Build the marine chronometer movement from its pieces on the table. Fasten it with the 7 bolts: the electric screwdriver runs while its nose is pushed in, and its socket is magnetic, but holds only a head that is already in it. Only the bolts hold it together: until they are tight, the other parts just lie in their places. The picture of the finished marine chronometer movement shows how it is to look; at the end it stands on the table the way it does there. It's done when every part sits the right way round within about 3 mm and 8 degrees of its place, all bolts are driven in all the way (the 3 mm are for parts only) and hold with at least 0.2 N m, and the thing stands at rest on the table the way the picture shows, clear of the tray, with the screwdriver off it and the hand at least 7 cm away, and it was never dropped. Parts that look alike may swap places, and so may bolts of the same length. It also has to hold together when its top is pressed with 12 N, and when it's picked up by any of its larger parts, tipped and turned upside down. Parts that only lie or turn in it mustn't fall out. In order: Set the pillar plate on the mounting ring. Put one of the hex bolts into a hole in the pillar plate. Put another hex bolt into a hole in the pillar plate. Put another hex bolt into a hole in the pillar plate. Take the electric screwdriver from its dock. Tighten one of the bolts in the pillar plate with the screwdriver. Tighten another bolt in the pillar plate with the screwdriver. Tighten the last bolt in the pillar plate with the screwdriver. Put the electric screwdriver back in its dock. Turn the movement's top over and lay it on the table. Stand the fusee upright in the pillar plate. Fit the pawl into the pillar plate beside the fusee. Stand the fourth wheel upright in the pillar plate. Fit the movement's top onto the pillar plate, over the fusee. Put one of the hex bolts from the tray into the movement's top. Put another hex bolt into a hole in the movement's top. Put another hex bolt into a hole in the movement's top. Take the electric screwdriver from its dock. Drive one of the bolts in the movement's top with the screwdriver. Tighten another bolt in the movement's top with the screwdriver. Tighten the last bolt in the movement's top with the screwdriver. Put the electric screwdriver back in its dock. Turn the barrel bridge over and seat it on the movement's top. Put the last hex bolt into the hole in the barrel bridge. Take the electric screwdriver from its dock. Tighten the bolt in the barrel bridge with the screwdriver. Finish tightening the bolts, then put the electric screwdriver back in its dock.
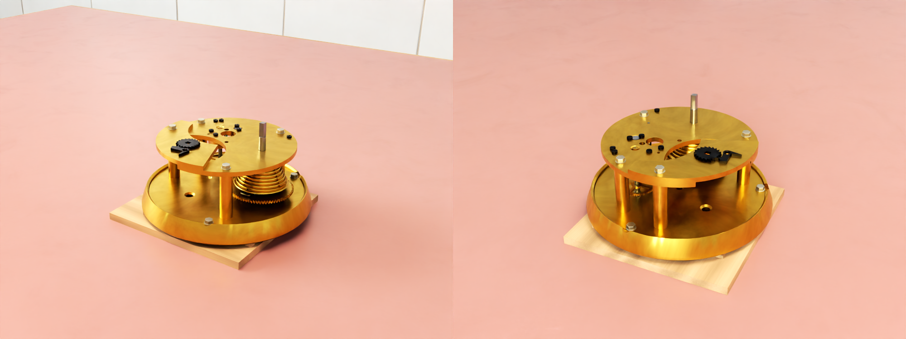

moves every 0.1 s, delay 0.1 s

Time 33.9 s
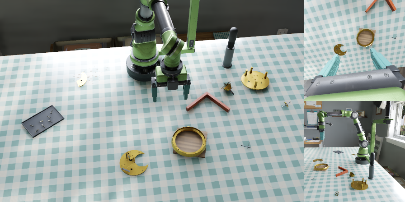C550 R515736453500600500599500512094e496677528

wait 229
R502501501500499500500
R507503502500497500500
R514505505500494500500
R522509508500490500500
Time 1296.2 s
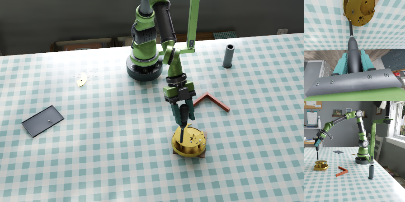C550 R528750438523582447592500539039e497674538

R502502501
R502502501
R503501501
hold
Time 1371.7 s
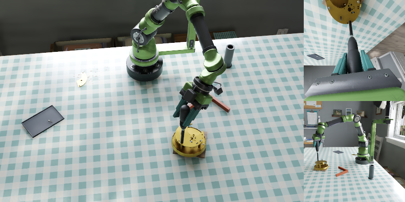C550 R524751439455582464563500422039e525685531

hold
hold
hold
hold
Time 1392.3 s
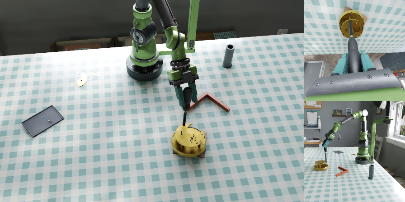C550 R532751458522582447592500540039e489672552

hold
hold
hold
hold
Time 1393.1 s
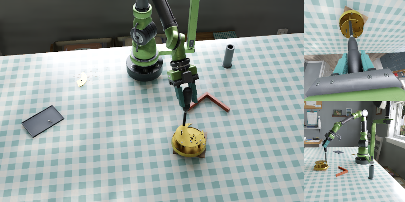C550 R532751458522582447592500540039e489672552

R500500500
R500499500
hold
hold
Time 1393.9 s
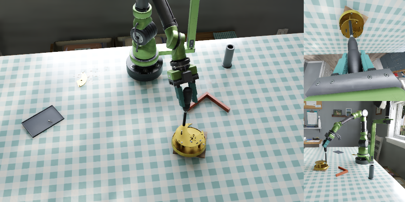C550 R532751458522582447592500540039e489672553

hold
hold
hold
R500501500
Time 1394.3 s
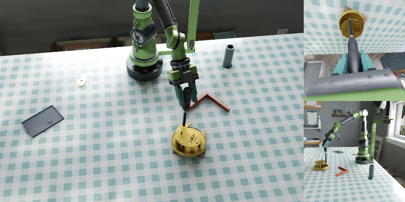C550 R532751458522582447592500540039e489672553

R500502500
R500504500
R500505500
hold
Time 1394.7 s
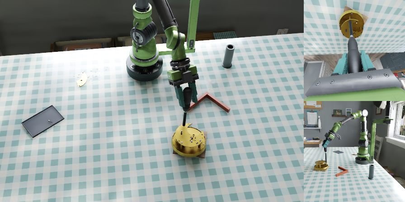C550 R532751458522582448592500540039e489672552

R499504500
R499505501
hold
hold
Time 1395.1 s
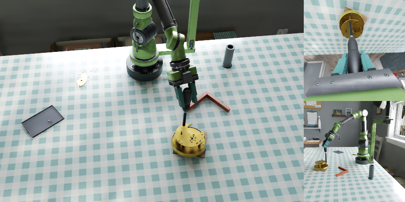C550 R532752458523582447592500540039e489672552

hold
hold
R500504500
hold
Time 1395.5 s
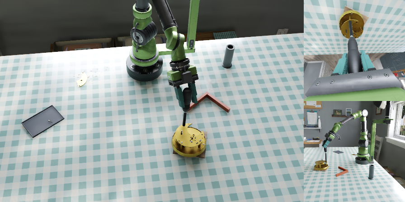C550 R532752458523582447592500540039e489672552

hold
hold
hold
hold
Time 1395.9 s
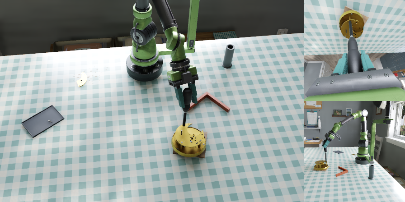C550 R532752458523582447592500540039e489672552

R500504500
hold
hold
hold
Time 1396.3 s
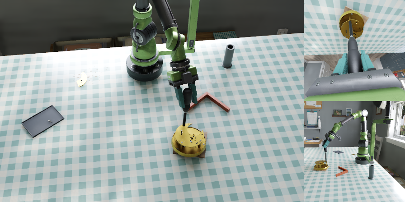C550 R532752458523582447592500540039e489672552

hold
hold
hold
hold
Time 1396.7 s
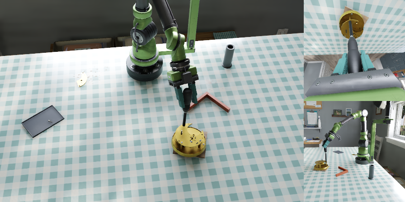C550 R532752458522582447592500540039e489672552

hold
hold
hold
hold
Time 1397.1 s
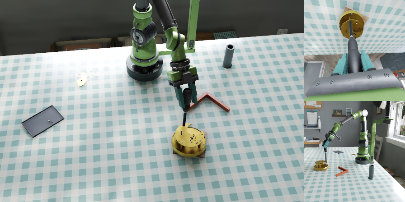C550 R532752458522582447592500540039e489672552

hold
hold
hold
hold
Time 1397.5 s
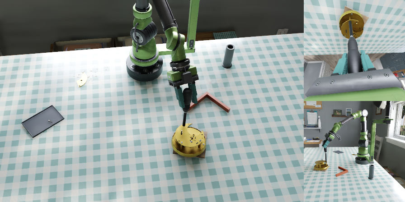C550 R532752458522582447592500540039e489672552

hold
hold
R500503500
R500501500
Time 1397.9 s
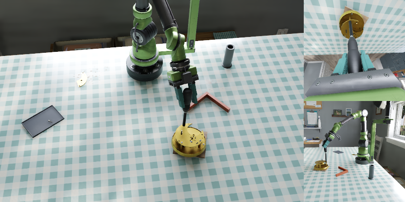C550 R532752458522582447592500540039e489672552

R500498500
R500495500
R504492495
R509487488
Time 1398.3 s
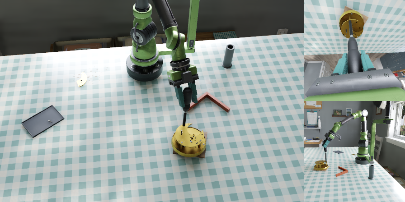C550 R532751458522582448592500540039e490672552

R516486479499500499500
R520489473
R522493471
R521497472
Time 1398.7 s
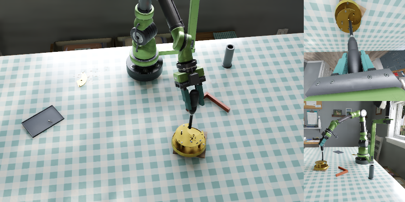C550 R538746450522582448592500540039e497673547

R517499478e524507484
R512499485
R506499493
hold
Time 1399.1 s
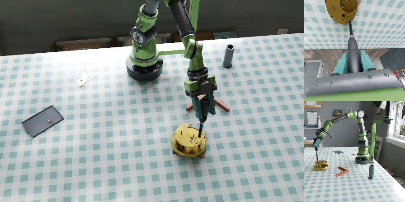C550 R546746440523582448592500540039e507676539

hold
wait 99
R501500500
R501501500
R501503500
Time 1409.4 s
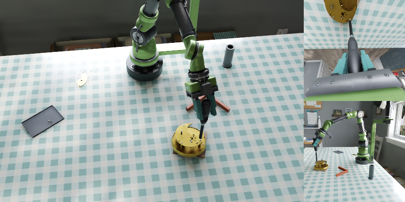C550 R546746439523582447592500540039e507676539

R500505500
R500506500
R500505500
R500504500
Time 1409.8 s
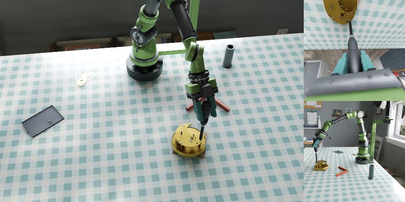C550 R546748439523582447592500540039e508676539

R500503500
R500502500
R500502500
hold
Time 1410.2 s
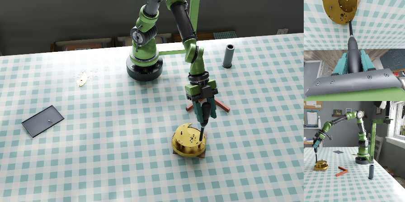C550 R546749439523582447592500540039e508676538

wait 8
R500503499
hold
R500503499
R500504500
hold
